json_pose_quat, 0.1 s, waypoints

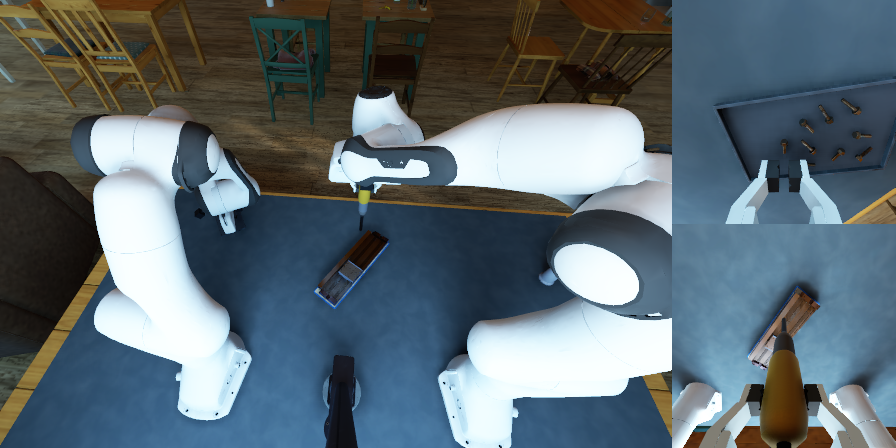R 476 -23 307, -1 -1 -100, 3 -100 1, 35. L 533 465 30, 0 0 -100, 92 39 0, 8. Camera -87 7 904, 58 5 -81, 9 -100 0
{"right": {"position": [0.476, -0.023, 0.307], "rotation": [0.004, 1.000, 0.015, -0.006], "gripper": 0.035}, "left": {"position": [0.533, 0.465, 0.030], "rotation": [0.002, -0.552, -0.834, 0.000], "gripper": 0.008}}

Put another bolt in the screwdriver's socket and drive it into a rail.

{"right": {"position": [0.479, 0.038, 0.336], "rotation": [0.001, 1.000, 0.016, -0.005], "gripper": 0.000}, "left": {"position": [0.533, 0.467, 0.030], "gripper": 0.009}}
